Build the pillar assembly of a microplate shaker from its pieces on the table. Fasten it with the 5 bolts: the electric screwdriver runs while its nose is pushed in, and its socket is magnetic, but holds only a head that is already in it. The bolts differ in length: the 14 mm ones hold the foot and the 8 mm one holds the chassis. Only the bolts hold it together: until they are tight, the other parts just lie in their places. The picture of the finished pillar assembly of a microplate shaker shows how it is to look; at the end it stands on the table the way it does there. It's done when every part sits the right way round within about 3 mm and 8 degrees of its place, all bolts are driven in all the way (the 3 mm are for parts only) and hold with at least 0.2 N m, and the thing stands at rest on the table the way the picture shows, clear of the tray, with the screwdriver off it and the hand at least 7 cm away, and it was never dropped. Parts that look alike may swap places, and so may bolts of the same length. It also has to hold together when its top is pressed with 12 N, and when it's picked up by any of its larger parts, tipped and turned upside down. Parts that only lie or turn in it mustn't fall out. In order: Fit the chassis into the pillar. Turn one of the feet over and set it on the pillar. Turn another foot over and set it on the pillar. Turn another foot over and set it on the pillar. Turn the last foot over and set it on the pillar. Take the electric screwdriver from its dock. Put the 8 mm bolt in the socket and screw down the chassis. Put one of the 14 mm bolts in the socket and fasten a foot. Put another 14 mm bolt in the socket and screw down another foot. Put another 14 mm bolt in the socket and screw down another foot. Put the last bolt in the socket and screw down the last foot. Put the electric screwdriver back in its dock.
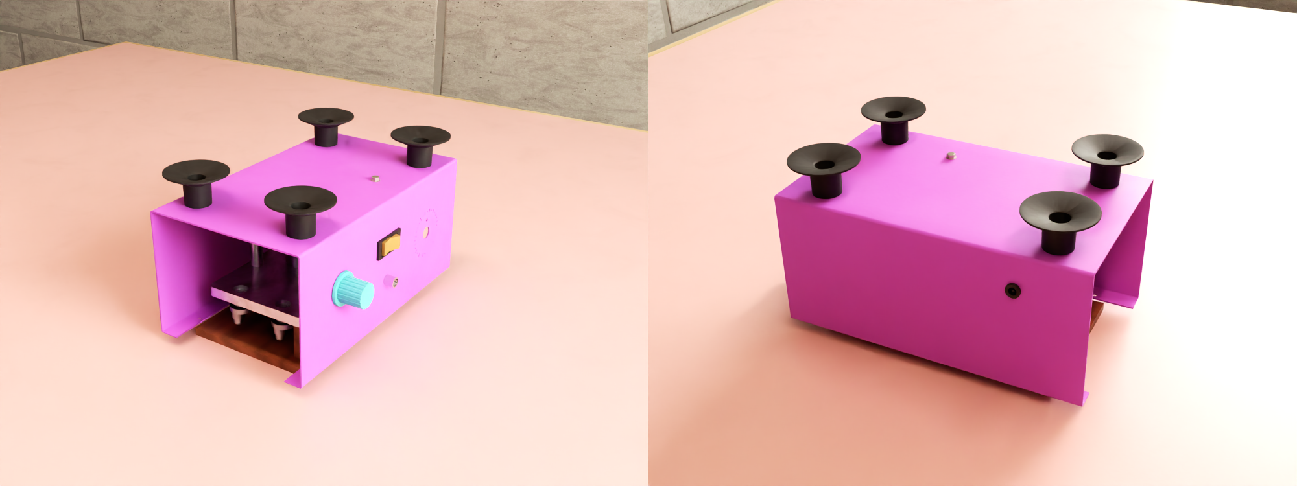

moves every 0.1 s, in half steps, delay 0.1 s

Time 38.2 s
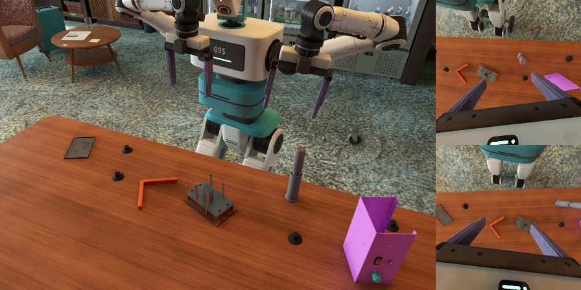C536 R480622491500600501583500444128e429568544 L554622456485599497598514484128e627577492

L513502454506440520500e520534506
L513502449508436524500
L513506445510434525500
L513510442515432526500
L509514440519430526500e510542495
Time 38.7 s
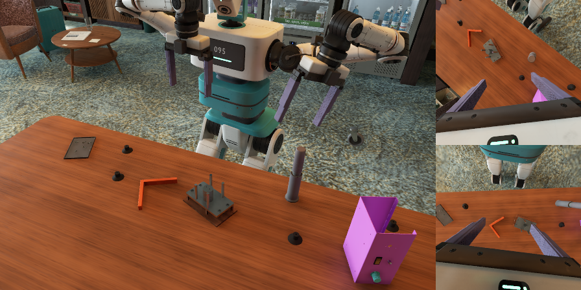C536 R480622491500600501583500444128e429568544 L557623442467594491584533542128e632587493

L508518439522428525500e508546491
L504522437525428528500e504548486
L498524435527428529500e500548481
L493528436531428526500e493546477
L487530435533430526500e489542472
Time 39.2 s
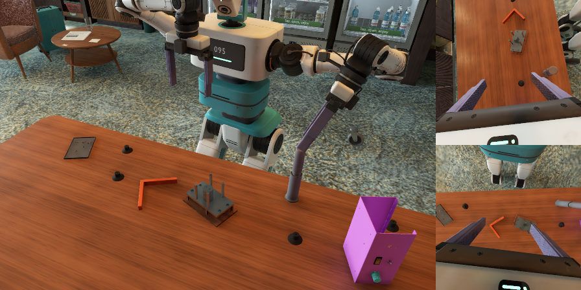C536 R480622491500600500583500444128e429568544 L558629425451586484527532591128e634600489

L479532435535430524500
L472528435533432523500
L467530437534434521500e476528463
L462528436535436520500e470520462
Re500502500 L459524437533436518500e467508463
